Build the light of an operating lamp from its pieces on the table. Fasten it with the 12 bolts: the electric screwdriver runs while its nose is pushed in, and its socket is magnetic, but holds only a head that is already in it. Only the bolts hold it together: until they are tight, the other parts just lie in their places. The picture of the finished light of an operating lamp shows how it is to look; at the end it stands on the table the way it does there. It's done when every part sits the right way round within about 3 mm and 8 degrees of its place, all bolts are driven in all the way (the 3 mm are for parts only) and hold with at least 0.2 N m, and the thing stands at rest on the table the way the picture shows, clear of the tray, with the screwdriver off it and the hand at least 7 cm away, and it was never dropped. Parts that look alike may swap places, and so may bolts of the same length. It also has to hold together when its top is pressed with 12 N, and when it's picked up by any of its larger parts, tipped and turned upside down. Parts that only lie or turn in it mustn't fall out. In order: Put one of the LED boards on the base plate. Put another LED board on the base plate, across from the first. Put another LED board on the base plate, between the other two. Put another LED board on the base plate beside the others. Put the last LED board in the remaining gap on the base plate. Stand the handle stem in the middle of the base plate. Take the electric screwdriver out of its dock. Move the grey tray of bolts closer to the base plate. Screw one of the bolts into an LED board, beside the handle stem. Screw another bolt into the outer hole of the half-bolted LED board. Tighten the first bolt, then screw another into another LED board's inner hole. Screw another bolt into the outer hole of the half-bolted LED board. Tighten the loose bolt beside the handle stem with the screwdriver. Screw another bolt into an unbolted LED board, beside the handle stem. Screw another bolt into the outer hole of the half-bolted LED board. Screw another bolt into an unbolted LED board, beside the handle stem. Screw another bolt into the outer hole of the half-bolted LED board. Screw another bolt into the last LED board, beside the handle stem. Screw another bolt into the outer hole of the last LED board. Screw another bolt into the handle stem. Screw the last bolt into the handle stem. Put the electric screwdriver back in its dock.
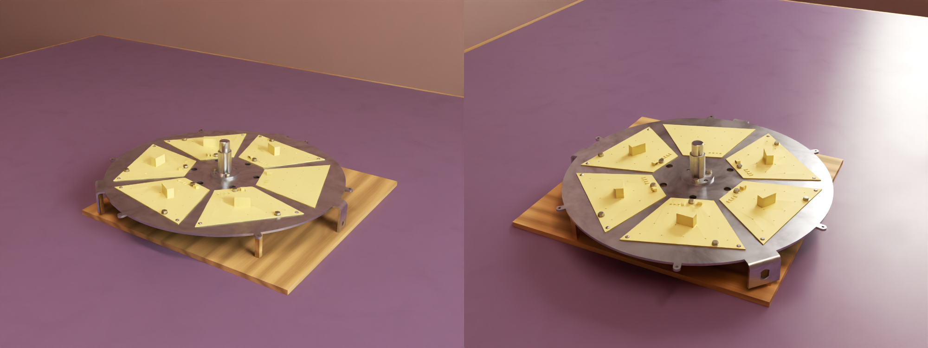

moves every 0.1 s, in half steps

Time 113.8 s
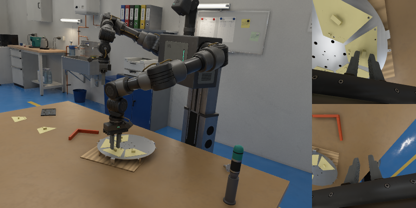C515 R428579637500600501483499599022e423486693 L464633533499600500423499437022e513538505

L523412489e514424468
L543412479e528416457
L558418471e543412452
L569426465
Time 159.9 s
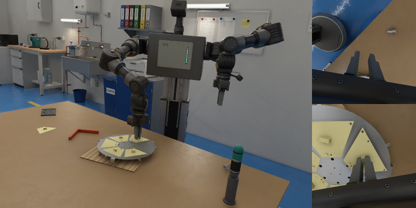C515 R488636569501600500576499565007e443536597 L591579564499600499490499400022e647488578

R499504501
R500504500
hold
R499502501
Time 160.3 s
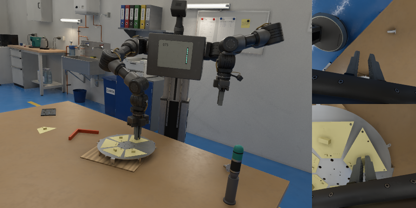C515 R488636569501600500576499565007e443537597 L591579564499600499490499400022e647488578

hold
R499502501
R500502500
R500502500
R500502500
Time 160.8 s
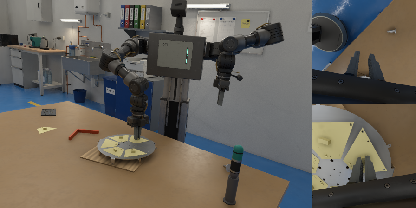C515 R488637569501600500576499565007e443537598 L591579564499600499490499400022e647488578

R500504500
hold
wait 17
R499504501500500503515
hold
